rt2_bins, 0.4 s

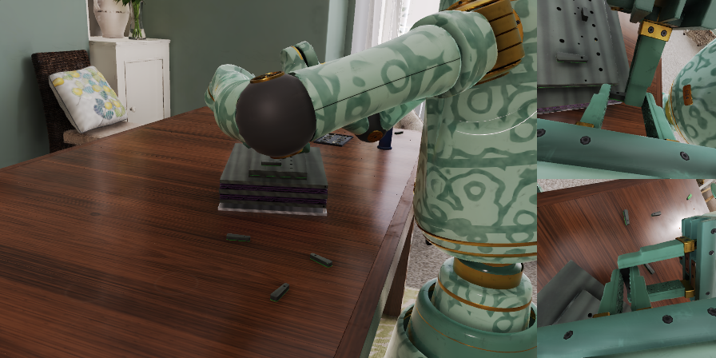R 386 74 150, -25 66 -70, 29 75 60, 10. L 392 85 144, -30 -75 -60, -92 6 38, 42. Base. Camera 97 986 391, 34 -89 -31, -93 -37 4

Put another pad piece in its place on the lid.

0 128 128 128 128 128 128 254 128 128 128 128 128 128 120 128 128 128
